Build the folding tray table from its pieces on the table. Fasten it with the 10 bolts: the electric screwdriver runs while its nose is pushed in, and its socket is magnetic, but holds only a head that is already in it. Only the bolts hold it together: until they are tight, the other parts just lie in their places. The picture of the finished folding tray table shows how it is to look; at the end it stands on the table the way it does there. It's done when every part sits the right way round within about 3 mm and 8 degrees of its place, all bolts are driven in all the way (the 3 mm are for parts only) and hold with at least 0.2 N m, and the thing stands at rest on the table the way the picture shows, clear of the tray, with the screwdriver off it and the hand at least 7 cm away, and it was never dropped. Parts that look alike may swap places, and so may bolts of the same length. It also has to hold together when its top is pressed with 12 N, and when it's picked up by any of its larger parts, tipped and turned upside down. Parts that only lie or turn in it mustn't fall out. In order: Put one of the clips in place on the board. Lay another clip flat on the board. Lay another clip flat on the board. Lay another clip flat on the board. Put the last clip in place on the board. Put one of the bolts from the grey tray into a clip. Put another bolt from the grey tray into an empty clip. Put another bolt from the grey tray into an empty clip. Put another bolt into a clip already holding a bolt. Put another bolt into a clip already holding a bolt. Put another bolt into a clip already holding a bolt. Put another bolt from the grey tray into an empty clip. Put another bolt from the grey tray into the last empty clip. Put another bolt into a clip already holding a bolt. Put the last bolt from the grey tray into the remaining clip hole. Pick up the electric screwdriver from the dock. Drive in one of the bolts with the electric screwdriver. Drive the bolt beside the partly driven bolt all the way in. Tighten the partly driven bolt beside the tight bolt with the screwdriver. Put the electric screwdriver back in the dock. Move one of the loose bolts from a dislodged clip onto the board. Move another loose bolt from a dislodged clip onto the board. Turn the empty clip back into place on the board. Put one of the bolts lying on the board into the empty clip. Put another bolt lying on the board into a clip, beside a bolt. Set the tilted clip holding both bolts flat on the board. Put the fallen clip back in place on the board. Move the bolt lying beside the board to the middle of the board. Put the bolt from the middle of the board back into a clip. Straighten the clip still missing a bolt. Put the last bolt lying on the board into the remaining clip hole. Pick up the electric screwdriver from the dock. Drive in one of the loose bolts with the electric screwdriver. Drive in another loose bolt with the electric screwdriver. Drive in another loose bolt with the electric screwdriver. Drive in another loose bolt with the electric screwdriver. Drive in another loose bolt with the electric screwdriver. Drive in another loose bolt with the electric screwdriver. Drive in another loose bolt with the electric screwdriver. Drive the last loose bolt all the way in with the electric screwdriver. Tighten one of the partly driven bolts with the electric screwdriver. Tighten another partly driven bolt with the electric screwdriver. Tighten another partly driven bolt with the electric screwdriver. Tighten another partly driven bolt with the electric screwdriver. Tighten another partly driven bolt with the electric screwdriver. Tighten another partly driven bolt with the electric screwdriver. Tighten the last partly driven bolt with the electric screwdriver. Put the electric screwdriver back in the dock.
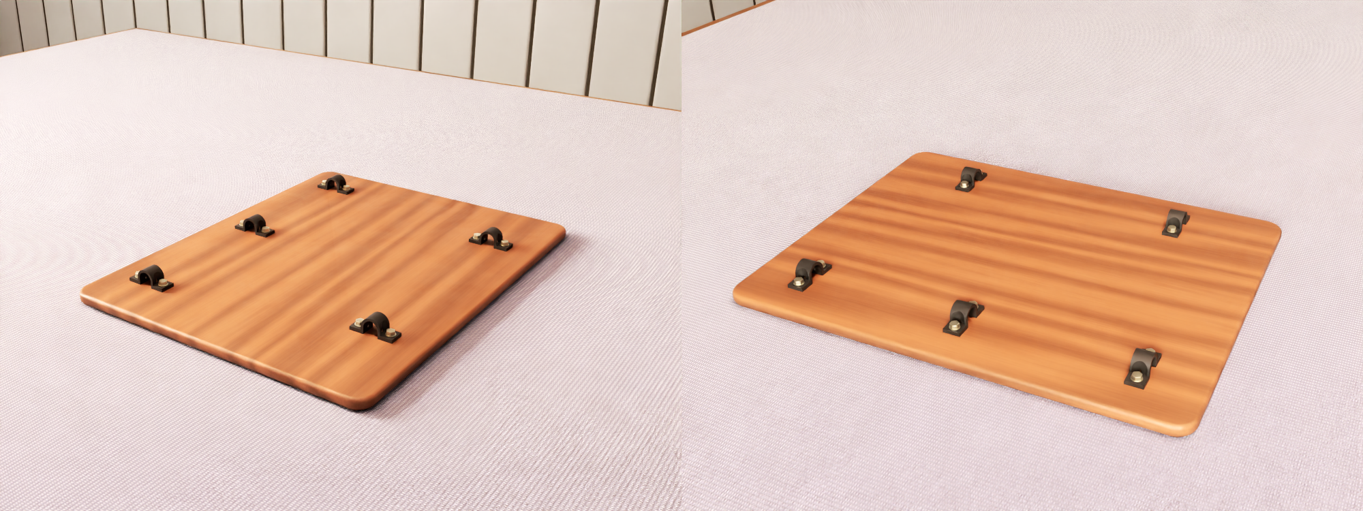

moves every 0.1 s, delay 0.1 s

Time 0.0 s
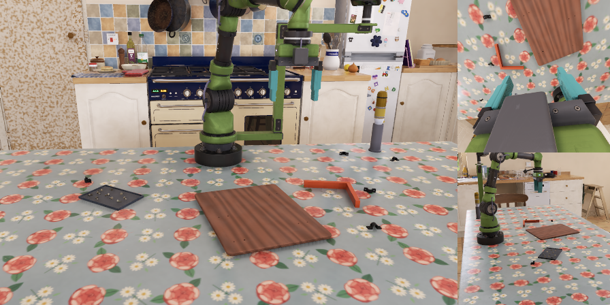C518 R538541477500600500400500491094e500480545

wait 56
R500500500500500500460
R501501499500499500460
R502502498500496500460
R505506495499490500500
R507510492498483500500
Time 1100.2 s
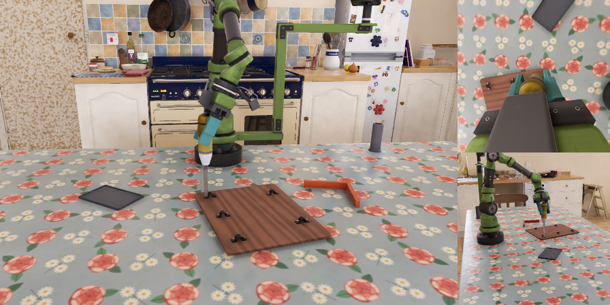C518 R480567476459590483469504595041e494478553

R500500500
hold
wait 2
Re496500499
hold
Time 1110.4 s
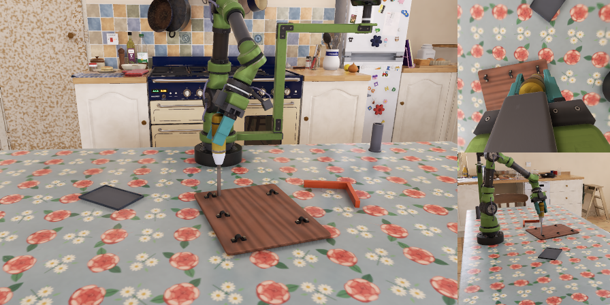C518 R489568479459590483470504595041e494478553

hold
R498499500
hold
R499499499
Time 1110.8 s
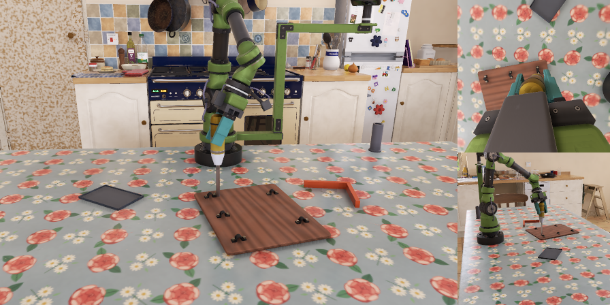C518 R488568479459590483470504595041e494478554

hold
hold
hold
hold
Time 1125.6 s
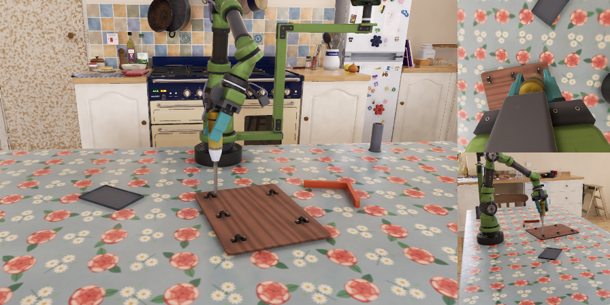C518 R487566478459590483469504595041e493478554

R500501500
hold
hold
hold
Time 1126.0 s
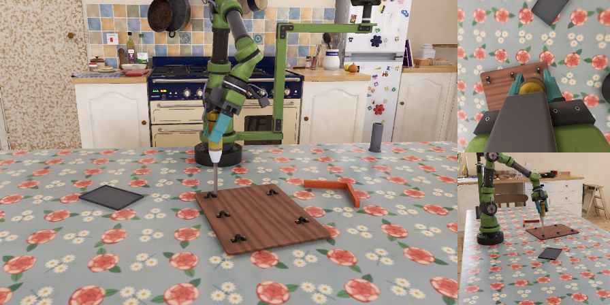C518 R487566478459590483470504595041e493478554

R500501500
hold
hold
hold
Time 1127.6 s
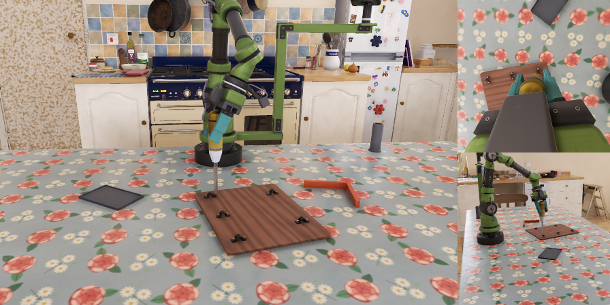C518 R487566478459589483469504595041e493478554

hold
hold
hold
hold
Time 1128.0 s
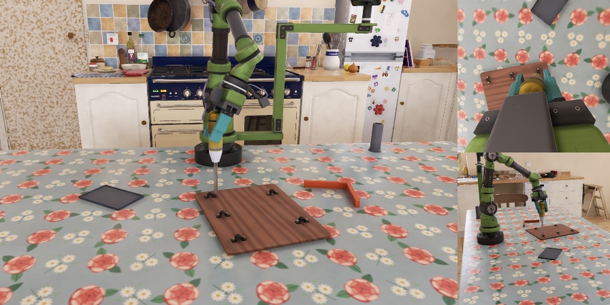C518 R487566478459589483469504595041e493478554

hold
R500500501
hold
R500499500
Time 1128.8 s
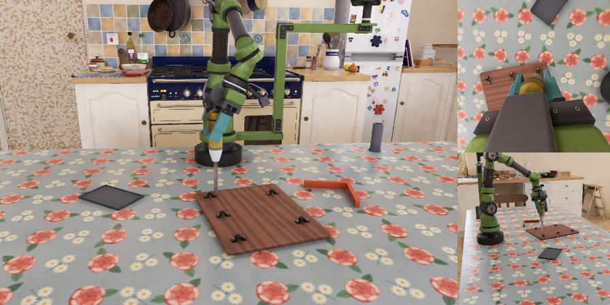C518 R487565478459590483470504595041e493478555

R500494494
R500496491
R501498492
R501500494
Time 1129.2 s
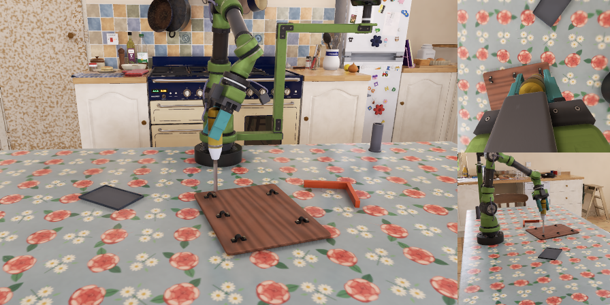C518 R487564476459590483470504595041e494478553

hold
R500499499
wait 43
R501500500
R501502500
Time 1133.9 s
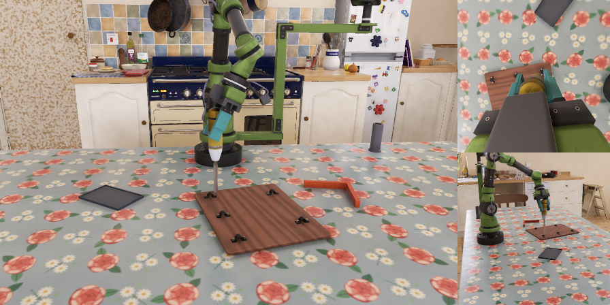C518 R487564475459590483470504595041e494478552

R502505500
R502507500
R501507500
R501505500
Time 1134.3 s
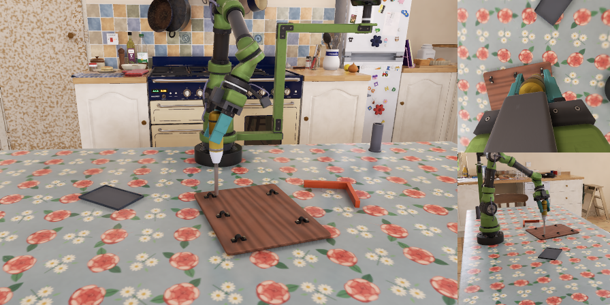C518 R487566475459590483470504595041e495478551

R500503501
R500502501
R500501502
hold
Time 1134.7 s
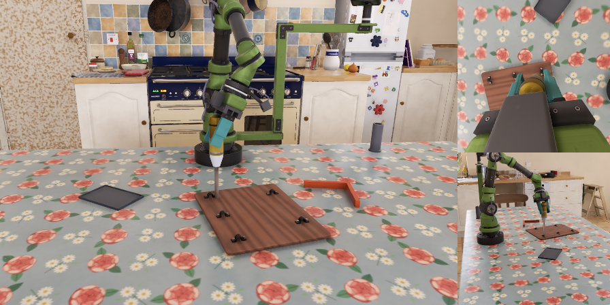C518 R487568475459590483470504595041e495479550

R500499501
R499498501
hold
R500499501
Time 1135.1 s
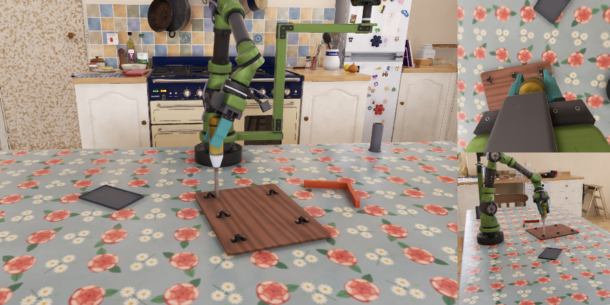C518 R487568475459590483470504595041e495478551

hold
hold
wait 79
R500499501
hold
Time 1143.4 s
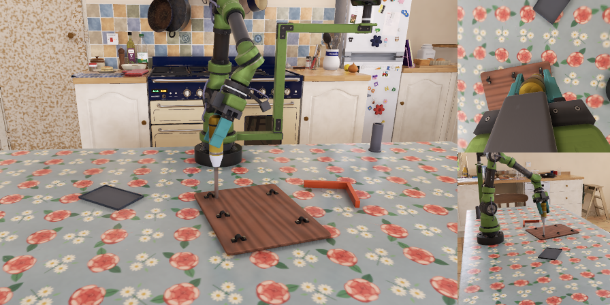C518 R487568476459590483470504595041e495478551

hold
hold
hold
hold
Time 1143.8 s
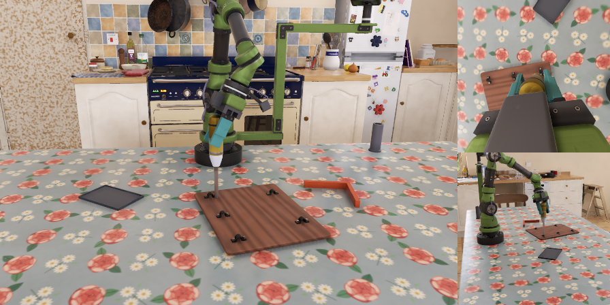C518 R487568476459590483469504595041e495478551

hold
hold
hold
hold
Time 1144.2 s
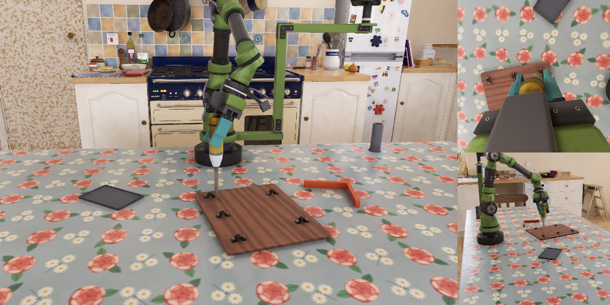C518 R487568476459590483470504595041e495478551

hold
hold
hold
hold
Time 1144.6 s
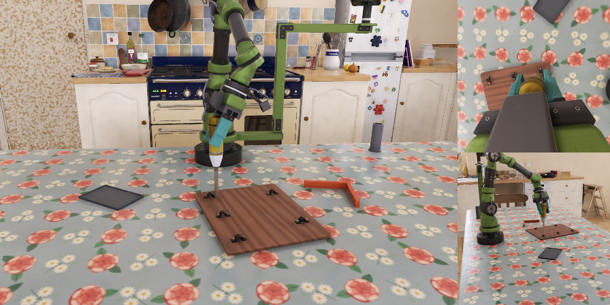C518 R487568476459590483470504595041e495478551

hold
hold
hold
hold
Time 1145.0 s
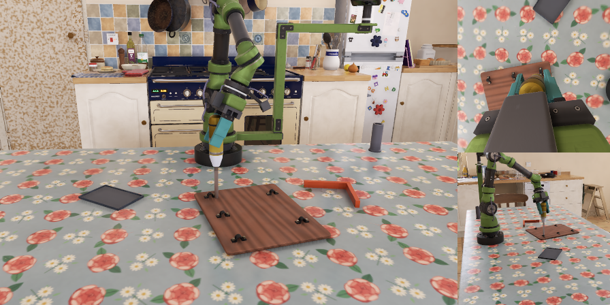C518 R487568476459590483470504595041e495478551

hold
hold
hold
hold
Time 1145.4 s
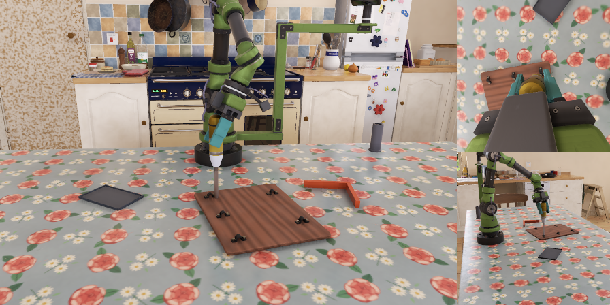C518 R487568476459590483470504595041e495478551

hold
hold
hold
hold
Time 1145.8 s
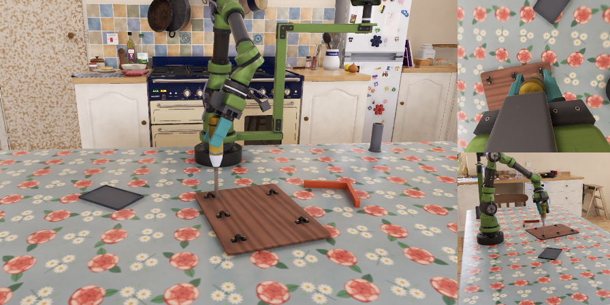C518 R487568476459590483470504595041e495478551

hold
hold
hold
hold
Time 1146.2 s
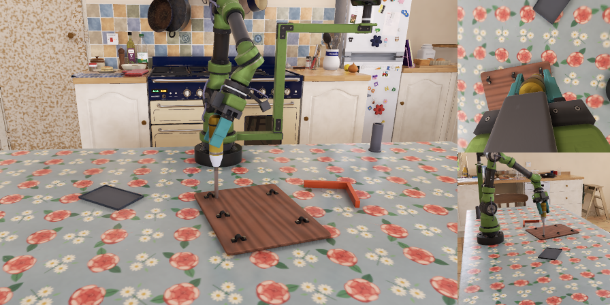C518 R487568476459590483470504595041e495478551

hold
hold
hold
hold
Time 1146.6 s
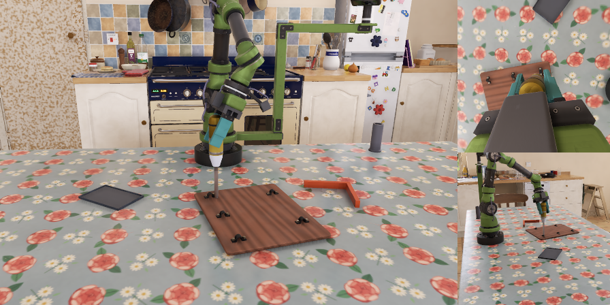C518 R487568476459590483470504595041e495478551

hold
hold
hold
hold
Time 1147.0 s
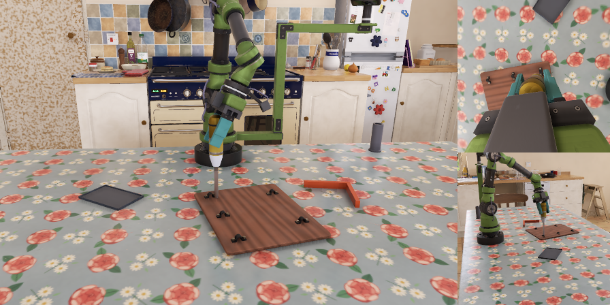C518 R487568476459590483470504595041e495478551

hold
hold
hold
hold
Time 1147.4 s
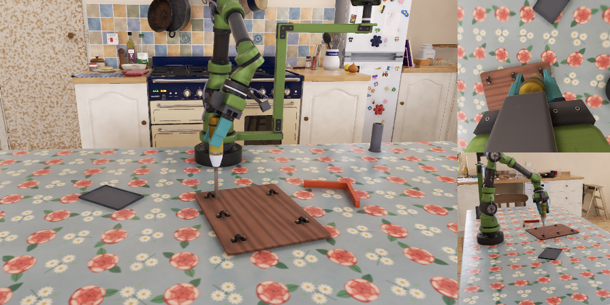C518 R487568476459590483470504595041e495478551

hold
R500499501
hold
hold
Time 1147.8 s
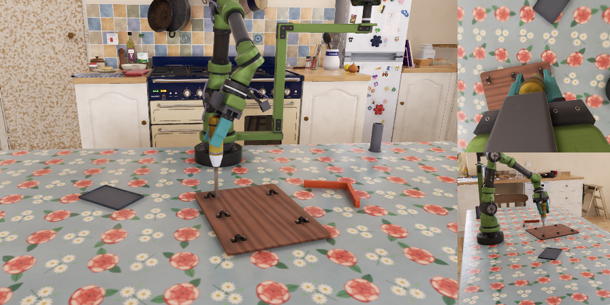C518 R487568476459590483470504595041e495478551

R500499500
hold
hold
hold
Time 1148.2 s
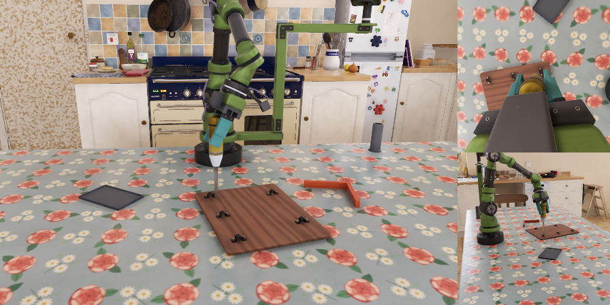C518 R487568476459590483470504595041e495478551

hold
hold
hold
hold
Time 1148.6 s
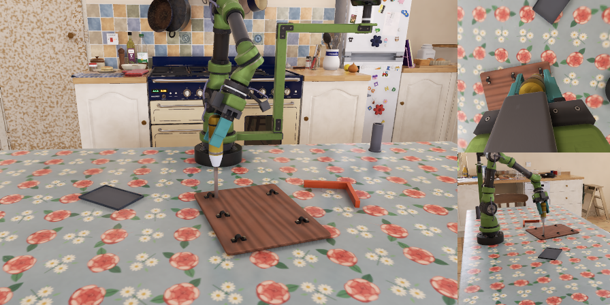C518 R487568476459590483470504595041e495478551

hold
hold
hold
hold
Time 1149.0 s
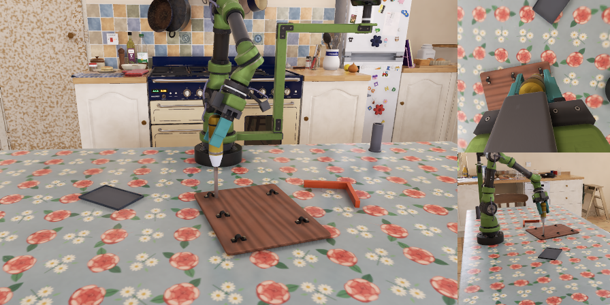C518 R487568476459590483470504595041e495478551

hold
hold
hold
hold
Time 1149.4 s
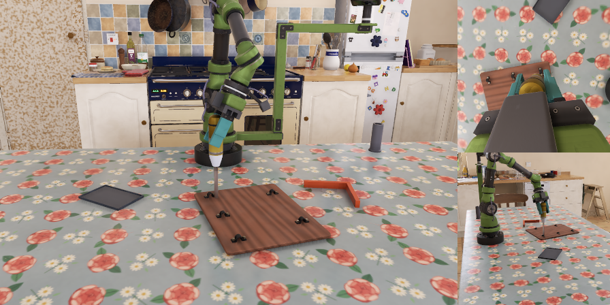C518 R487568476459590483470504595041e495478551

hold
hold
hold
hold
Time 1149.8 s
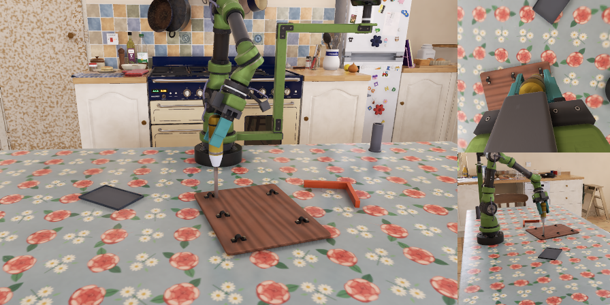C518 R487568476459590483470504595041e495478551

hold
hold
hold
hold
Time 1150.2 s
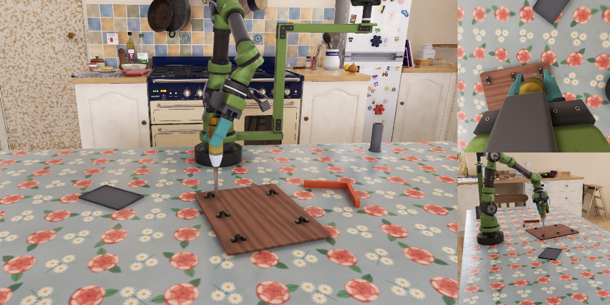C518 R487568476459590483470504595041e495478551

hold
hold
hold
hold
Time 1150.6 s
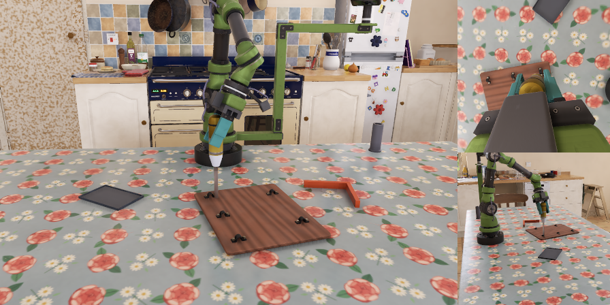C518 R487568476459590483470504595041e495478551

hold
hold
hold
hold
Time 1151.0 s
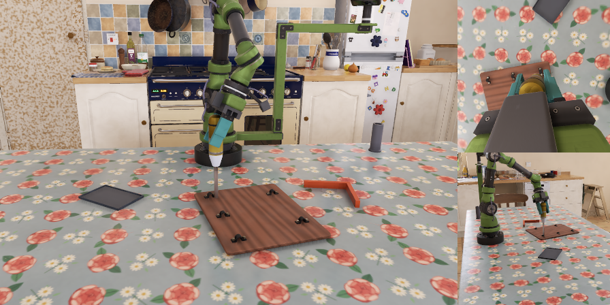C518 R487568476459590483470504595041e495478551

hold
hold
hold
hold
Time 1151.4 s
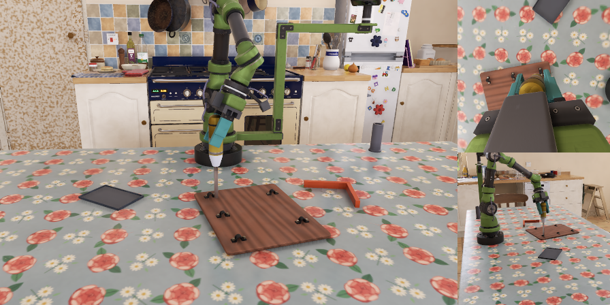C518 R487568476459590483470504595041e495478551

hold
hold
hold
hold
R500498499
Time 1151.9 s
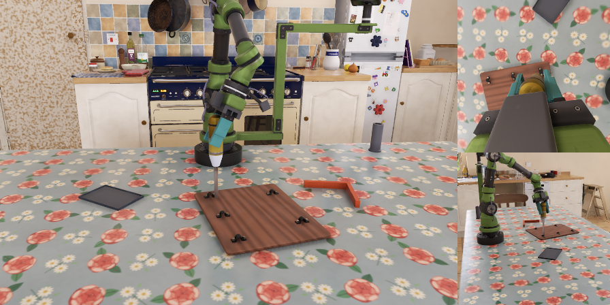C518 R487568476459590483470504595041e495478551

R501498498
R503497498
R505496500
R505496503
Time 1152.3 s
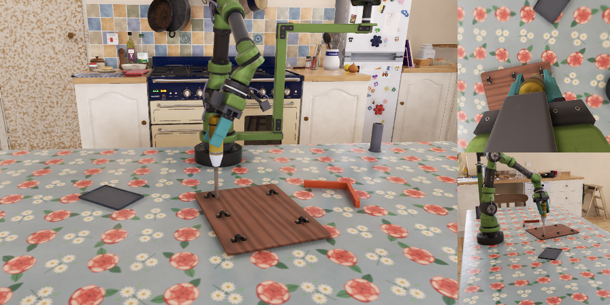C518 R488568475459590483470504595041e495478551

R504497507
R502498510
R499499512
R496499511
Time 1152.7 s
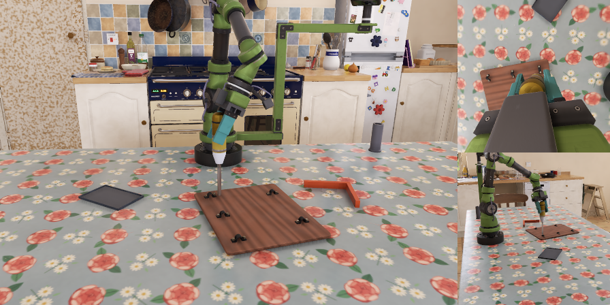C518 R489567478459590483469504595041e494478553

R493500508
R492499504
R492500502
R495499500
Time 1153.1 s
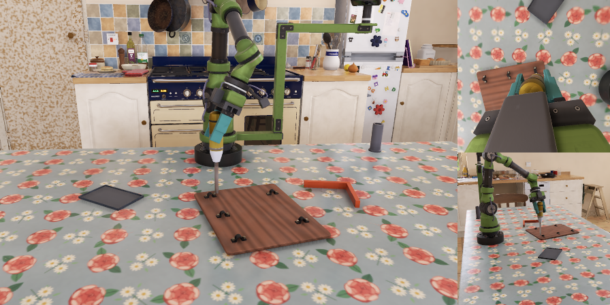C518 R486567481459590483469504595041e492478557

R497499499
R499499498
R501499498
R501499498
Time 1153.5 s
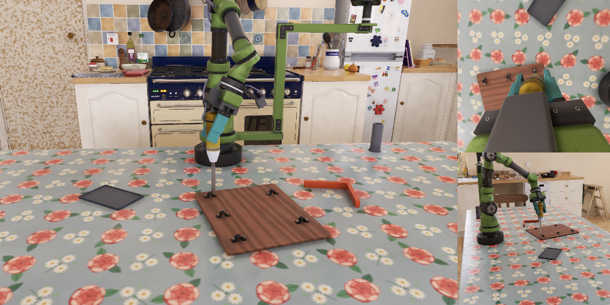C518 R485567481459590483470504595041e492478557

R501499498
hold
hold
hold
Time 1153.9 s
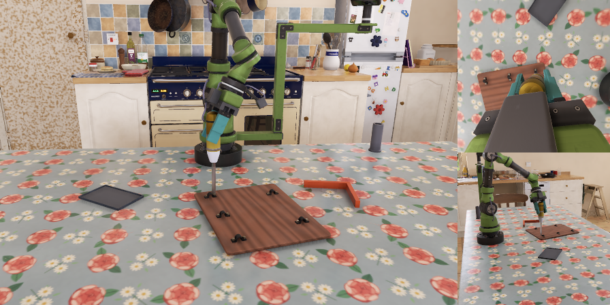C518 R485567480459590483470504595041e492478556

hold
hold
hold
hold
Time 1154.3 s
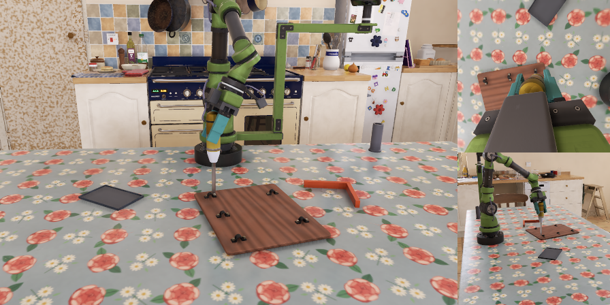C518 R485567480459590483470504595041e492478556

hold
hold
hold
hold
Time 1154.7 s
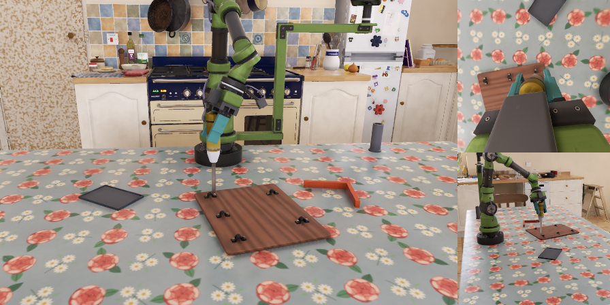C518 R485567480459590483470504595041e492478556

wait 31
R500499501
R500498502
R500495502
R500493501
R502492494
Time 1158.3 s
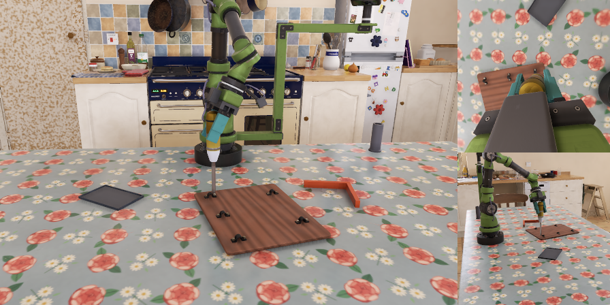C518 R485566481459590483470504595041e492477557

R504493487
R504495485
R504496487
R503497491
